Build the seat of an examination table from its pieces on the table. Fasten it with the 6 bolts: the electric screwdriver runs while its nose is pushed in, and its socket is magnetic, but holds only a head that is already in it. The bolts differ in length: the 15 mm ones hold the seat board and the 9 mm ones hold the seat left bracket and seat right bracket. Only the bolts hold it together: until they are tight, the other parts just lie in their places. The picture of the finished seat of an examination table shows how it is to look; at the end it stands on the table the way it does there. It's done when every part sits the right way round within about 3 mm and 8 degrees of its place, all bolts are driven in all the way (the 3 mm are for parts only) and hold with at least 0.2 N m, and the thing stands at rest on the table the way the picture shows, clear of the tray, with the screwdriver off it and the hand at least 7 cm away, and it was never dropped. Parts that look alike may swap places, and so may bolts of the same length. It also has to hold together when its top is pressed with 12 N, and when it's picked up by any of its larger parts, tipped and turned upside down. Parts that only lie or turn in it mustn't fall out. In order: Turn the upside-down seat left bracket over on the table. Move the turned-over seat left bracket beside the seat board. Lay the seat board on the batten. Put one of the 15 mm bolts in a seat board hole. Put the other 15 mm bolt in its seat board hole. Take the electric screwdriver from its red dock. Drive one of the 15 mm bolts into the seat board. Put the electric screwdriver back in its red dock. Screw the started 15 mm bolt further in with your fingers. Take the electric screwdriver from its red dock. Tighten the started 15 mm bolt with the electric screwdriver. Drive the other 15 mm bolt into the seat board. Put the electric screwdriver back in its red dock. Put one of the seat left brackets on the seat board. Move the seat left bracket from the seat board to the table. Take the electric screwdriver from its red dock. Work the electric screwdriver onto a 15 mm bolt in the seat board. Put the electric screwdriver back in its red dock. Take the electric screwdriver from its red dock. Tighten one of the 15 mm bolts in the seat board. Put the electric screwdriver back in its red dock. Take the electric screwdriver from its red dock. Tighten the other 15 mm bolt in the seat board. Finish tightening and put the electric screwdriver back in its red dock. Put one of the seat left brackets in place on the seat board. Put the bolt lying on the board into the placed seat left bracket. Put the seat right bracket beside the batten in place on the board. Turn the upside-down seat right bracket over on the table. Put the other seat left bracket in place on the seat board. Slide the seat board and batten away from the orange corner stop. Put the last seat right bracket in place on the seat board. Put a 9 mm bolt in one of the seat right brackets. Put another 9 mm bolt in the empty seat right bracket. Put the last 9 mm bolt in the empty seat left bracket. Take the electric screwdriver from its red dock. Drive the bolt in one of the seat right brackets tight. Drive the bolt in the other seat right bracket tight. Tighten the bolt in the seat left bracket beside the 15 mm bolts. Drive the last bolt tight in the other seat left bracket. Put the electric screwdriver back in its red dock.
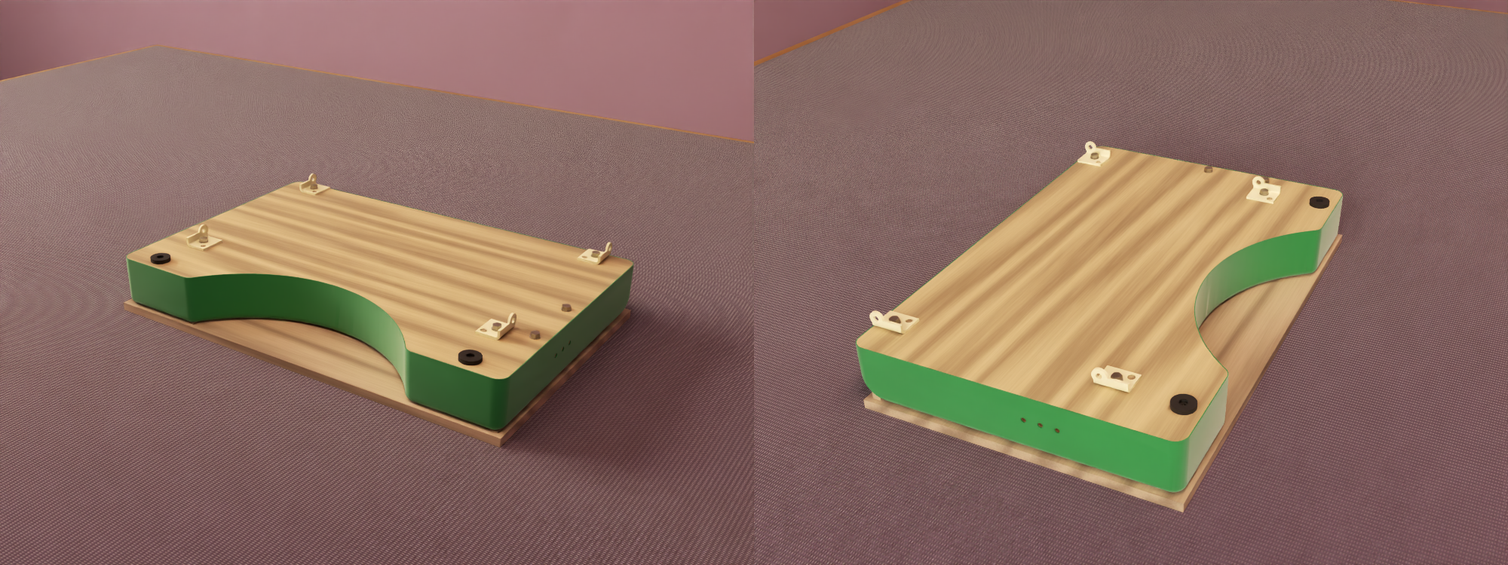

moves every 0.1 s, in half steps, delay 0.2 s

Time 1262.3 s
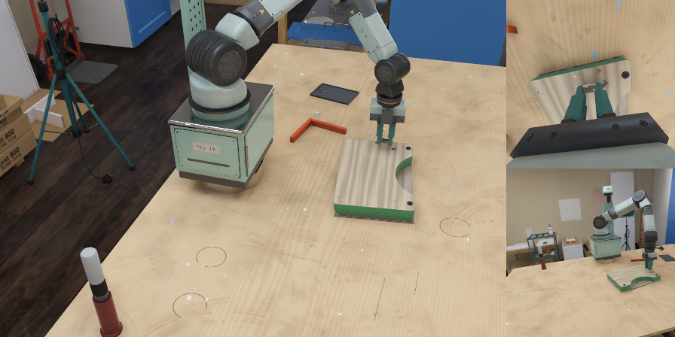C536 R582732597500600500597500477020e536613627

hold
hold
hold
hold
hold
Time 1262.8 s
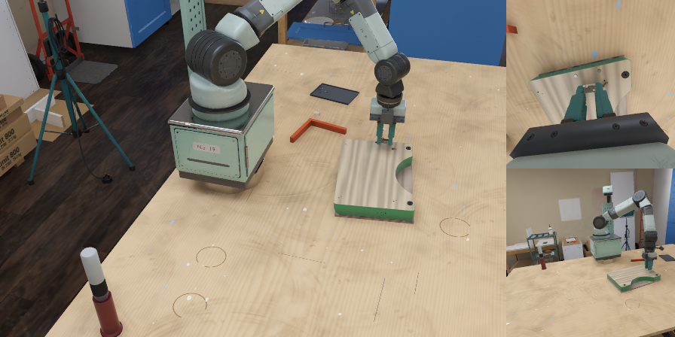C536 R582732597500600500597500477020e536613627

hold
hold
hold
hold
hold
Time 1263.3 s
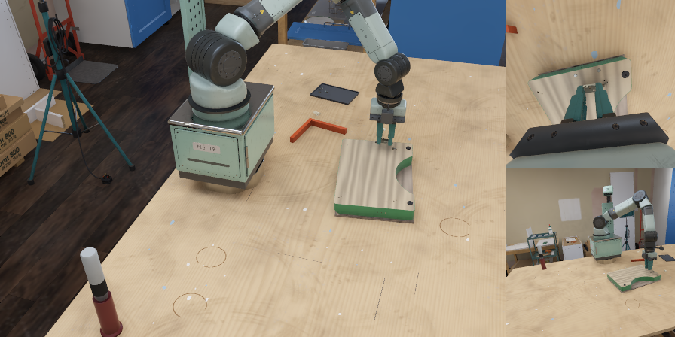C536 R582732597500600500597500477020e536613627

hold
hold
hold
hold
hold
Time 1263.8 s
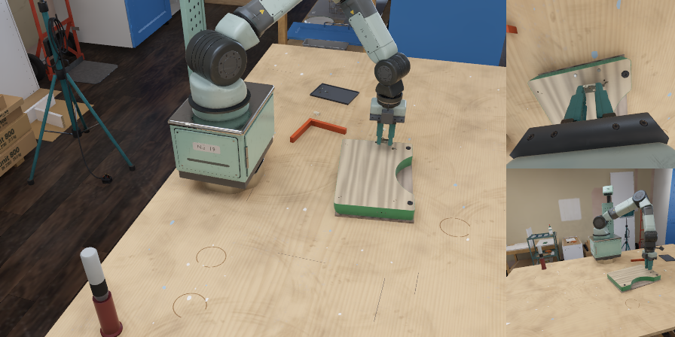C536 R582732597500600500597500477020e536613627

hold
hold
hold
hold
R500494500
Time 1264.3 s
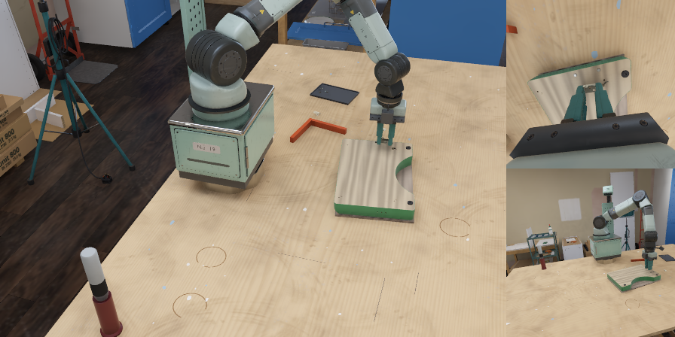C536 R582732597500600500597500477020e536613627

R498476494500498500500
R491460480500494500500
R481458445500484500500
R470466415500476500500e504460450
R462476397500472500500
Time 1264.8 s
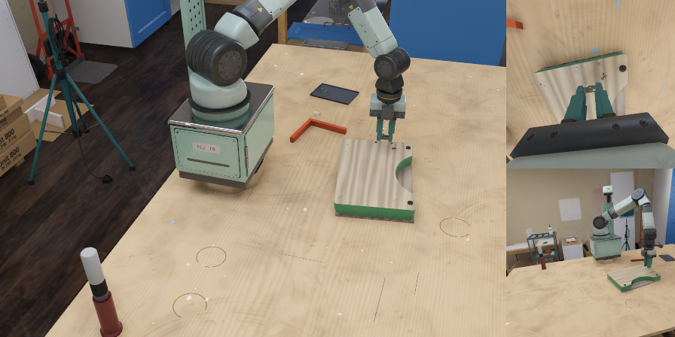C536 R580726592500600500598500482020e534608624

R460486398500470500500
R460494393498470501500
R460500393498470501500
R458504394501470502500e521490416
R460506393501468502500
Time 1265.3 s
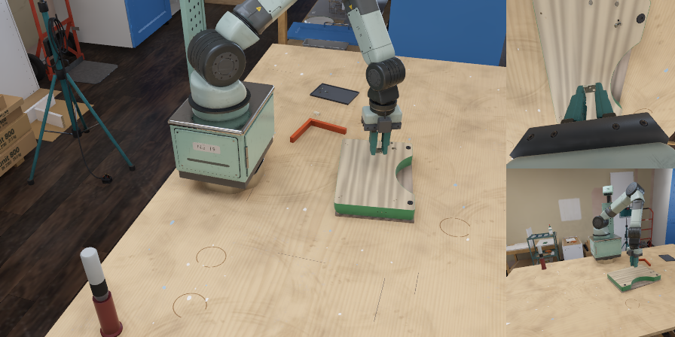C536 R570723565500600500600500508020e539599604

R460514391500468500500
R461518391500470500500
R461522395500470500500
R460526393498470501500e510518403
R462530397498470501500
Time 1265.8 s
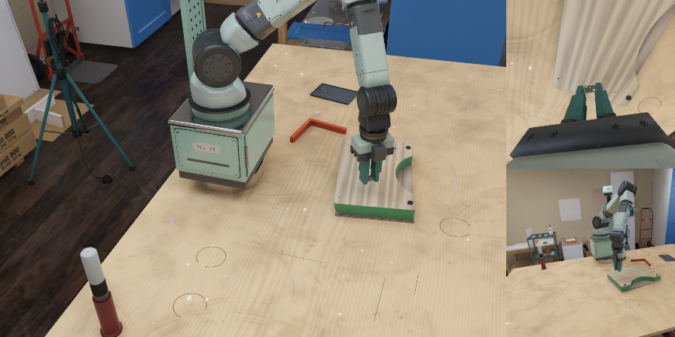C536 R560726537500600500594500535020e543599579

R462534399500470500500
R463542401500470500500
R465546406500474500500e498540405
R470548415500476500500
R476546432499482498500
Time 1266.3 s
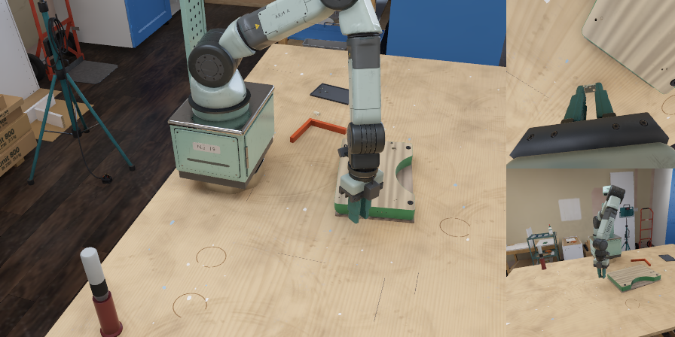C536 R550736512499600500582501558020e543607553

R487540462499490498500
R495532485498496501500
R499524496
R499514498
R499508498
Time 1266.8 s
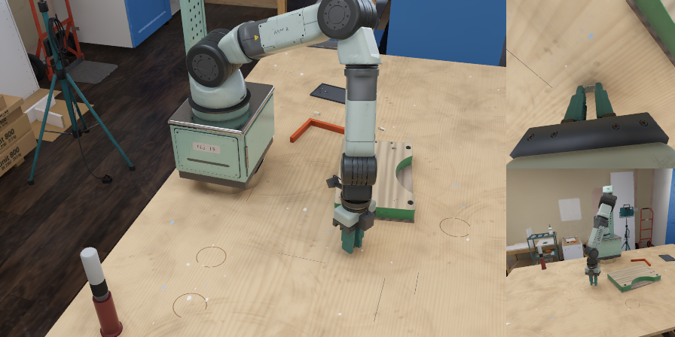C536 R546745502499600499576501565020e543615542

R500506500
R501506502
hold
R500504500
hold
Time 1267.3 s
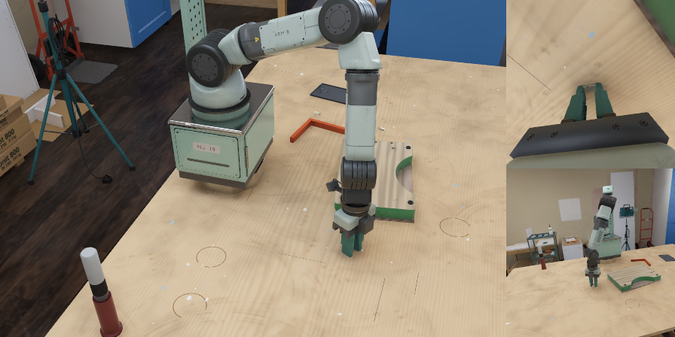C536 R546747502499600499576501565020e543617541

R500504500
hold
hold
hold
hold
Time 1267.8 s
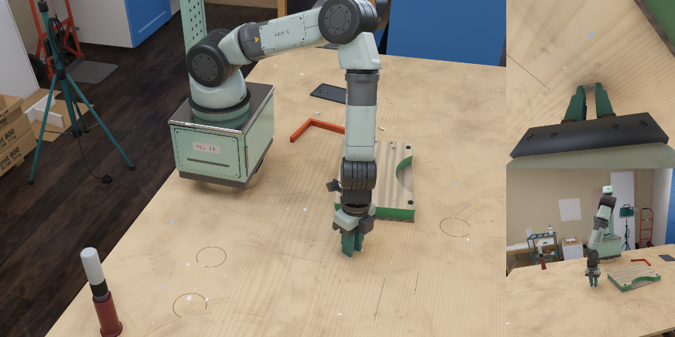C536 R546747502499600500576501565020e543617541

hold
hold
hold
hold
hold
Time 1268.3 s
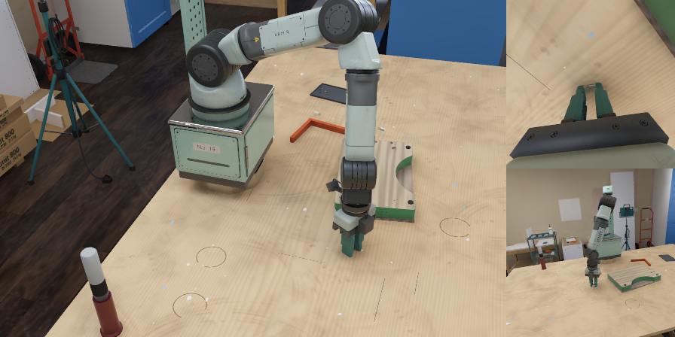C536 R546747502499600500576501565020e543617541

hold
hold
hold
hold
hold
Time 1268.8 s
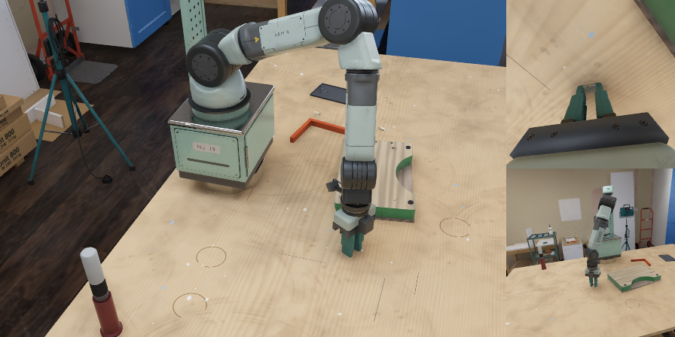C536 R546747502499600500576501565020e543617541

hold
hold
hold
hold
hold
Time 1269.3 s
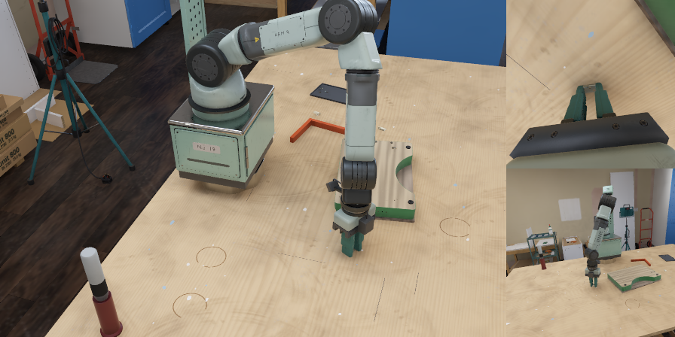C536 R546747502499600500576501565020e543617541

hold
hold
hold
hold
hold
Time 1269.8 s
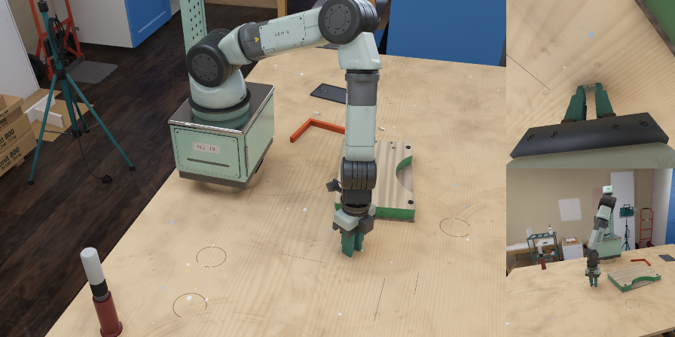C536 R546747502499600500576501565020e543617541

hold
hold
hold
hold
hold
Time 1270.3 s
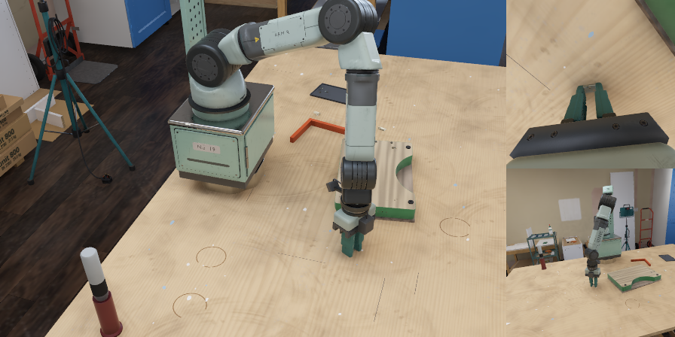C536 R546747502499600500576501565020e543617541

hold
hold
hold
hold
hold
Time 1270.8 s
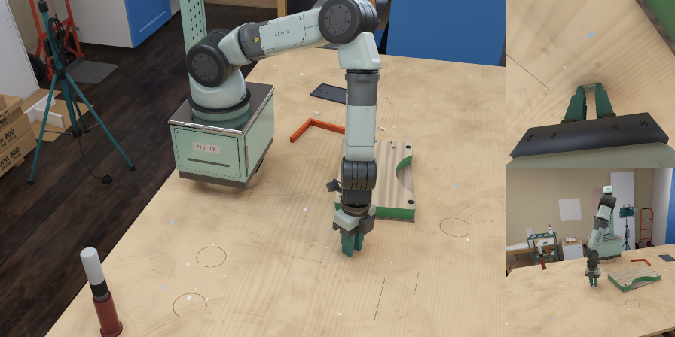C536 R546747502499600500576501565020e543617541

hold
hold
hold
hold
hold
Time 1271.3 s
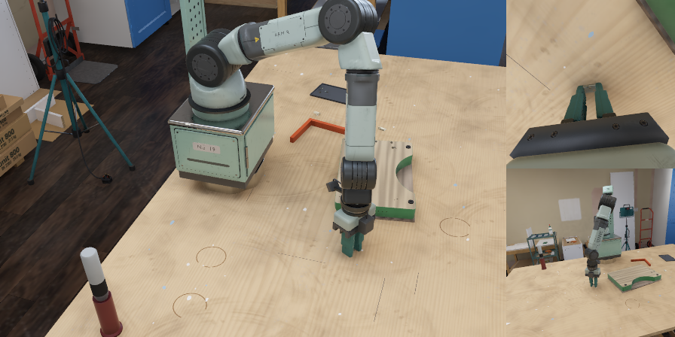C536 R546747502499600500576501565020e543617541

hold
hold
hold
hold
hold
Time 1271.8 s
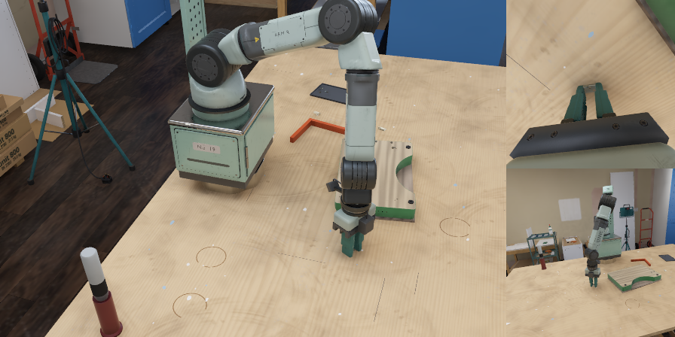C536 R546747502499600500576501565020e543617541

hold
hold
hold
hold
hold
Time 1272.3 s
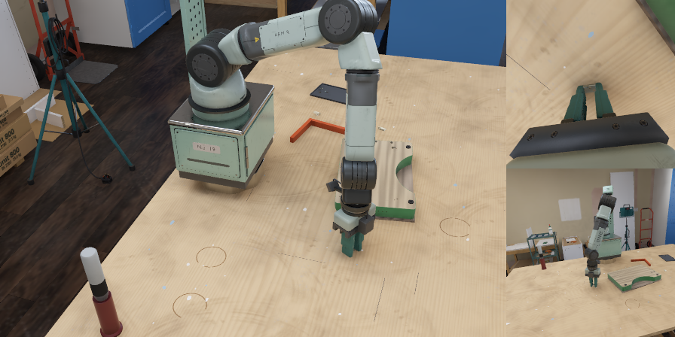C536 R546747502499600500576501565020e543617541

hold
R500504500500500500514
R500504500500500500507
hold
hold
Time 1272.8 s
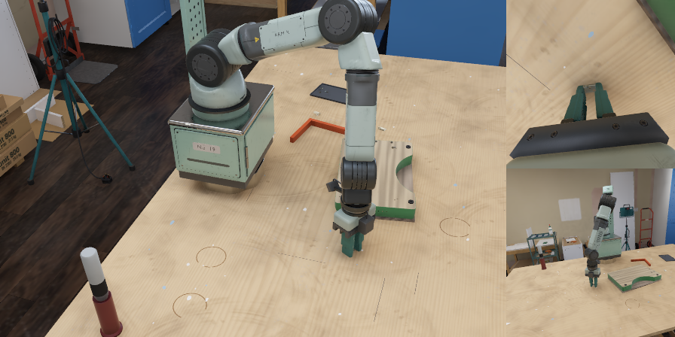C536 R546747502499600500576501565033e543617540

R500500500
R498486501
R496466499500502500500
R473446488500508500500e482458510
R443438476500514500505
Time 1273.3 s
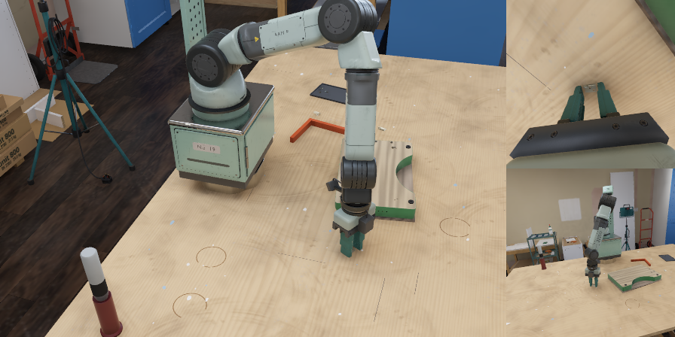C536 R546744502499600500576501565027e542614541

R418440465500518500500
R410450462500520500508
R406456461500522500500
R406458463500522500500e458470472
R405460464500524500500
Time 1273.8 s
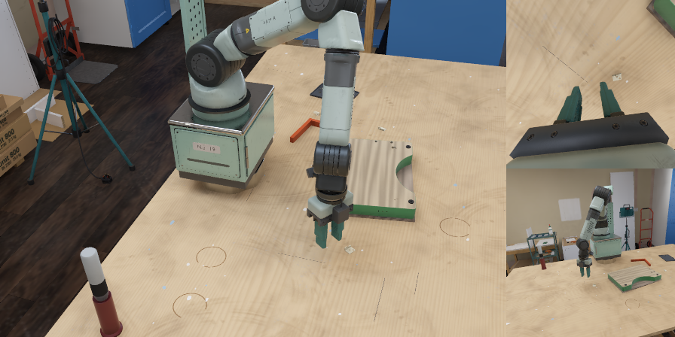C536 R527730494500600499585501552035e531602536

R401460461500524500505
R401460461501522502500
R403458460501522502503
R406458461500522500500
R405456459500524500500
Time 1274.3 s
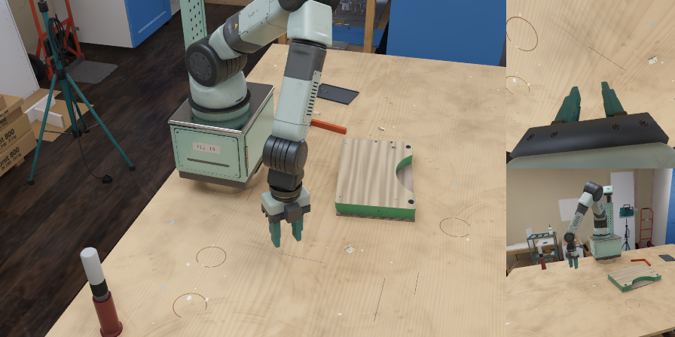C536 R502720484499600500594501534043e519595529

R408458462500522500500
R406458463500522500505e467494478
R406458461500522500500
R406458461501522502503
R405458459501522502500
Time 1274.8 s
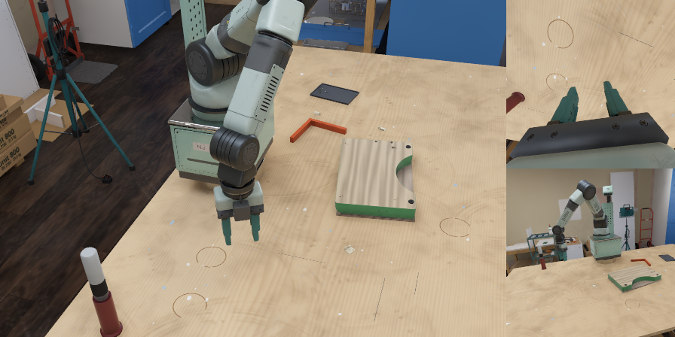C536 R477709474500600500599500514048e509592523

R403456460500524500500
R403458460500524500500
R404458462500522500500
R404460462500522500500
R405458464498522501500
